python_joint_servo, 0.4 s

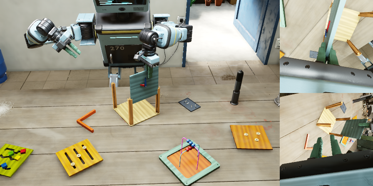R joints 119 66 -57 107 -53 86 -124, 457 -247 344, 7 68 -73, 8 72 68, 22. L joints 137 20 -87 67 101 -104 -10, 602 140 286, 0 1 -100, -85 -53 0, 7. Torso joints 351. Base. Camera 1861 81 1049, -82 1 -57, 2 100 -2
right.servo_j([2.085, 1.153, -0.987, 1.862, -0.932, 1.503, -2.165])
right.gripper.move(0.022)
left.servo_j([2.398, 0.355, -1.518, 1.167, 1.756, -1.820, -0.173])
left.gripper.move(0.007)
torso.move(0.351)
base.move(0.000, 0.000, 0.000)

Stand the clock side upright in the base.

right.servo_j([2.098, 1.155, -0.999, 1.860, -0.926, 1.502, -2.167])
left.servo_j([2.333, 0.388, -1.568, 1.249, 1.733, -1.725, -0.140])
left.gripper.move(0.000)
torso.move(0.349)
